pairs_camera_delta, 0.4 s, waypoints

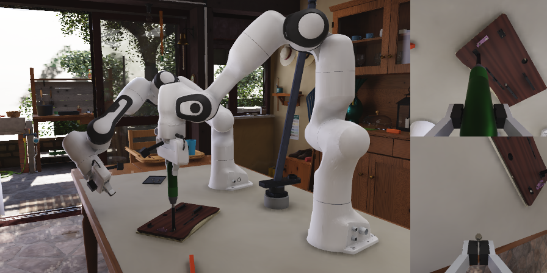R -367 218 1368, 63 77 -12, 33 -41 -85, 2. L -108 111 1153, 0 99 12, -44 -11 89, 33. Camera 487, -1 -99 -14

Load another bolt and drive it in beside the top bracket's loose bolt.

R: position x=+75 y=+15 z=-60 rotation rx=+13.4 ry=+18.2 rz=-9.8 grip=-1 | L: position x=+0 y=+0 z=+0 rotation rx=+0.1 ry=+0.0 rz=+0.0 grip=-33
